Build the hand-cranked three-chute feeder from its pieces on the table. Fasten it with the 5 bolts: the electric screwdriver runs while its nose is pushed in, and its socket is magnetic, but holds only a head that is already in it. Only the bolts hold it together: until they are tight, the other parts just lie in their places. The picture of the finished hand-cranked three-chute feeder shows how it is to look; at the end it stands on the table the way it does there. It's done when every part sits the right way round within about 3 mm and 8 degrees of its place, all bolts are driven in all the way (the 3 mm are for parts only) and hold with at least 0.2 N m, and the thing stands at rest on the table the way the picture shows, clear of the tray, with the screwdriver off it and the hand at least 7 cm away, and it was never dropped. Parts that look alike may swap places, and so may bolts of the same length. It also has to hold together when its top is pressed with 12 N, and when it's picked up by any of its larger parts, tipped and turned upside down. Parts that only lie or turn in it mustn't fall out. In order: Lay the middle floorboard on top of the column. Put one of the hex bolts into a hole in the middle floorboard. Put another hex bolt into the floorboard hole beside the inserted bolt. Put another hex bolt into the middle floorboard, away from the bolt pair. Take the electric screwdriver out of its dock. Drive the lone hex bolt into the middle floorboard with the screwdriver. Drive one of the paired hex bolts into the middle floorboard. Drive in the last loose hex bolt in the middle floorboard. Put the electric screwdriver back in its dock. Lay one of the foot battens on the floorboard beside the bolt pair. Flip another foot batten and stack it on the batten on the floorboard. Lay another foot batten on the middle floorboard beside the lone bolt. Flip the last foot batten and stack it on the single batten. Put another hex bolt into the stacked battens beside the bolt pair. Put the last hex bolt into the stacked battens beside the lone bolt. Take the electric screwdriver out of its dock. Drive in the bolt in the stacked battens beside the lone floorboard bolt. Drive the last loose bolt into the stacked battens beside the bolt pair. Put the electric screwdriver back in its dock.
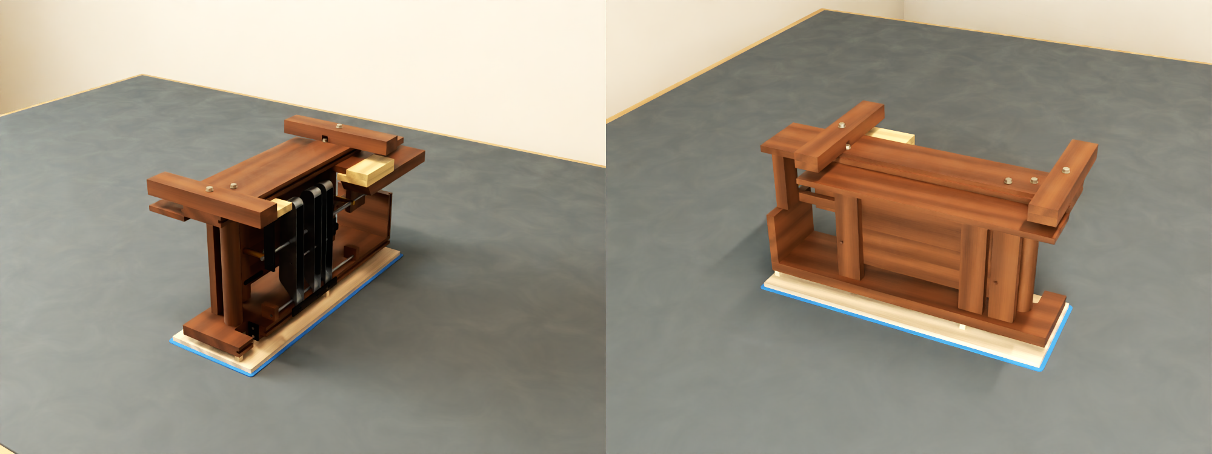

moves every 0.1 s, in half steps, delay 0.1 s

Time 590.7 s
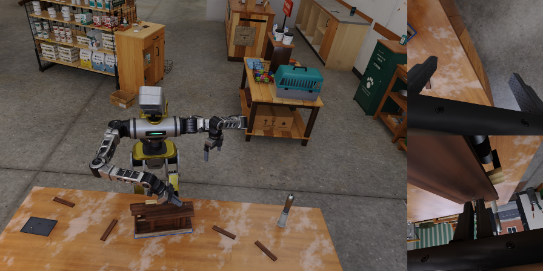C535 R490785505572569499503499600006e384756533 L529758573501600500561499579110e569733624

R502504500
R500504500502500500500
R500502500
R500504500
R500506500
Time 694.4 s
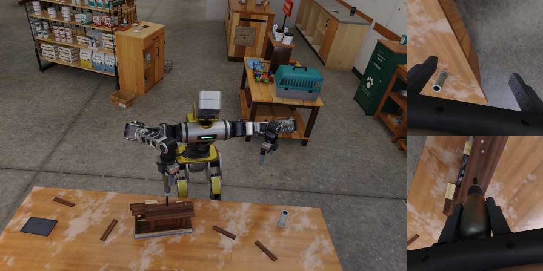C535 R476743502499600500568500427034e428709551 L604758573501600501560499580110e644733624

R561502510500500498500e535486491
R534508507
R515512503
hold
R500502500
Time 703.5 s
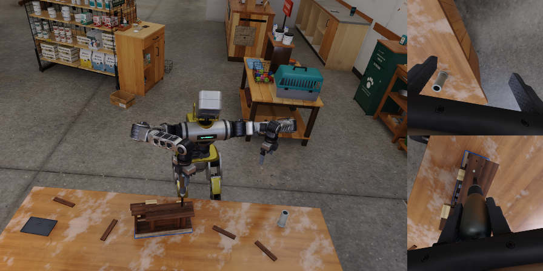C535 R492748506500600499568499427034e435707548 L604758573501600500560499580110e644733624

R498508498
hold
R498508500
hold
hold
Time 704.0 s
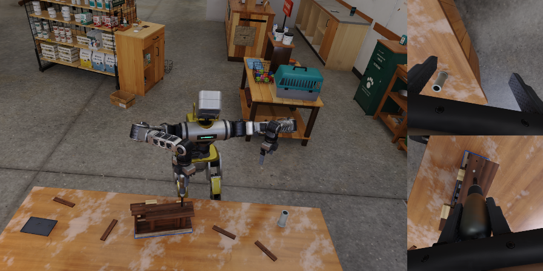C535 R491748506500600499568499427034e434708548 L604758573501600500560499580110e644733624

hold
hold
R500508500
hold
hold
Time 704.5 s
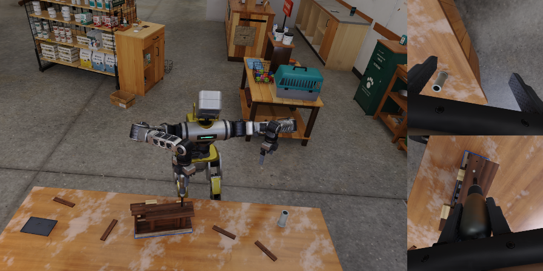C535 R491748506500600499568499427034e434708548 L604758573501600500560499580110e644733624

hold
R500508500
hold
R500508500
R500508500
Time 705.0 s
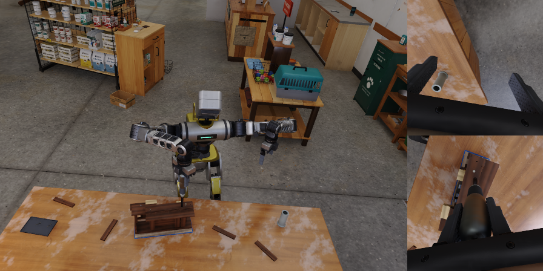C535 R492748506500600499568499427034e434708548 L604758573501600500560499580110e644733624

hold
hold
hold
R500508500
hold
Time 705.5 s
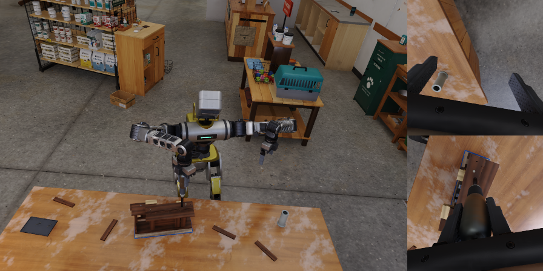C535 R492749506500600499568499427034e434708548 L604758573501600500560499580110e644733624

R498508498
hold
R498508500
R500510500
hold
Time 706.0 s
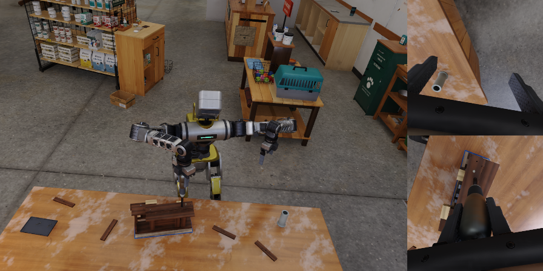C535 R491749506500600499568499427034e434708548 L604758573501600500560499580110e644733624

hold
hold
hold
hold
R498510500
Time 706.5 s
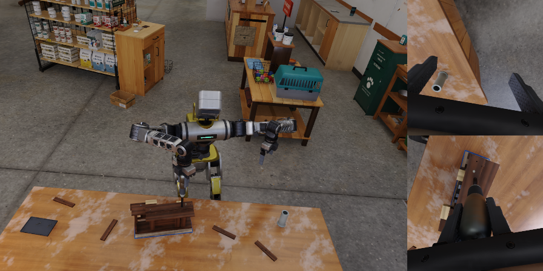C535 R492749506500600499568499427034e434708548 L604758573501600500560499580110e644733624

hold
R500510500
hold
hold
hold
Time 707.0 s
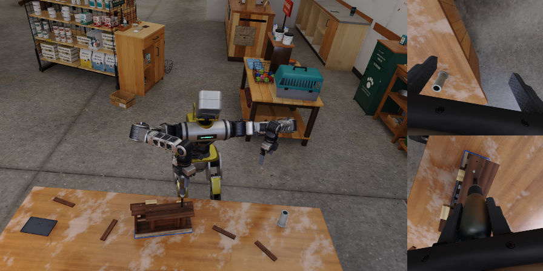C535 R492749506500600499568499427034e434708548 L604758573501600500560499580110e644733624

hold
R500508498
hold
hold
R500510500
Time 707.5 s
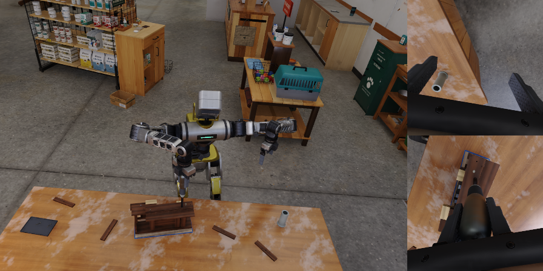C535 R492749506500600499568500427034e434708547 L604758573501600500560499580110e644733624

hold
R498510500
hold
hold
hold
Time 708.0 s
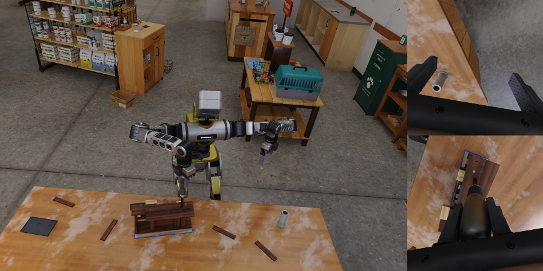C535 R491750506500600499568499427034e434708548 L604758573501600500560499580110e644733624

hold
R500510500
R498510500
R498510500
R498510500
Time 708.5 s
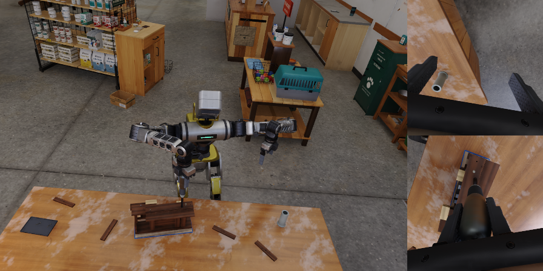C535 R492750506500600499569499427034e433708548 L604758573501600500560499580110e644733624

R500510500
hold
R500510500
hold
hold
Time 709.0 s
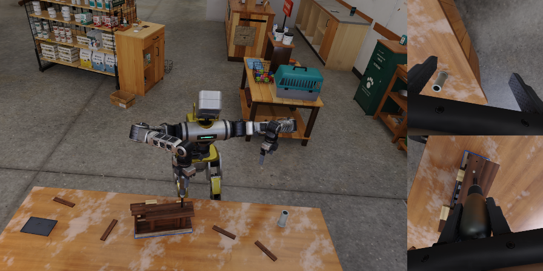C535 R492750506500600499568499427034e434708547 L604758573501600500560499580110e644733624

hold
hold
hold
hold
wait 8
R500504500
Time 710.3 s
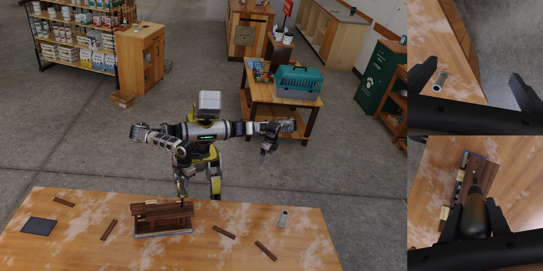C535 R492750506500600499568499427034e434708547 L604758573501600500560499580110e644733624

R500498500
R500486500
R502474502
R509470506502500500500
R516478509
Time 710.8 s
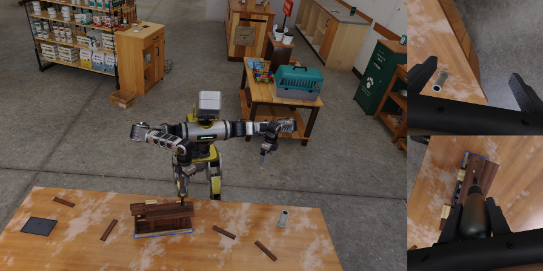C535 R492746506500600500568500427034e435708548 L604758573501600501560499580110e644733624

R514492509
R512498508
R507498507
R503498504
hold
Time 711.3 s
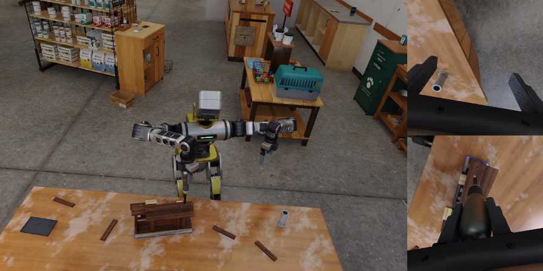C535 R495745508500600500568500427034e437706547 L604758573501600500560499580110e644733624

hold
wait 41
Re501494504
R500500502
R502502502
R503504504
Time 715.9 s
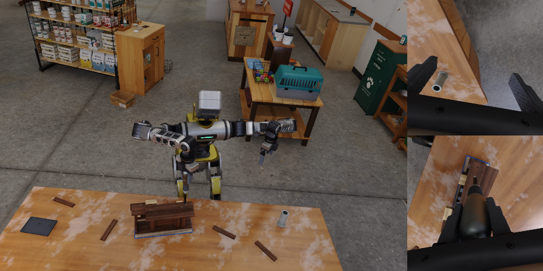C535 R495745508500600500568500427034e437706548 L604758573501600500560499580110e644733624

R503506505
R503504505
hold
hold
R500498502
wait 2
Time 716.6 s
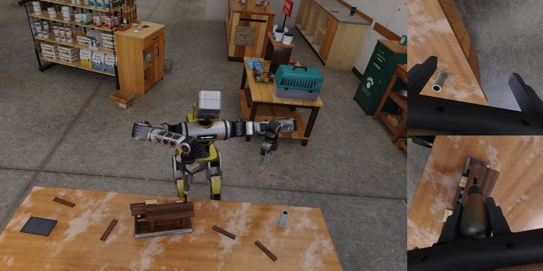C535 R496747509500600500568500427034e436706548 L604758573501600500560499580110e644733624

R500498500
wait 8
R502504500
R504510497
R502510498
R498510500
R498504500
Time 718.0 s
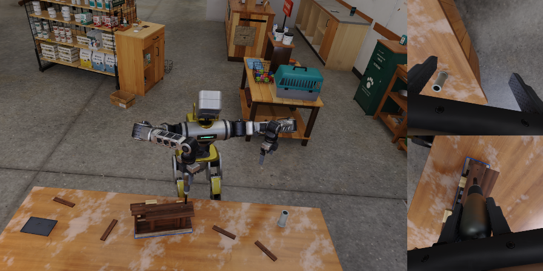C535 R496747509500600500568500427034e437706547 L604758573501600500560499580110e644733624

R498500500
R498500502
hold
hold
hold
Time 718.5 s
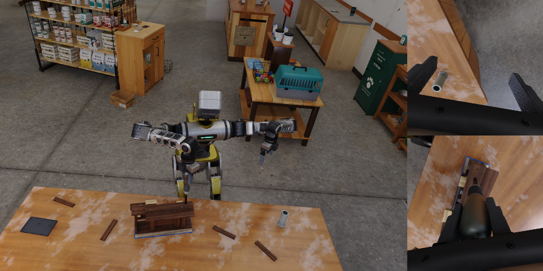C535 R496747509500600500568499427034e436706548 L604758573501600500560499580110e644733624

hold
hold
hold
hold
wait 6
R500502500
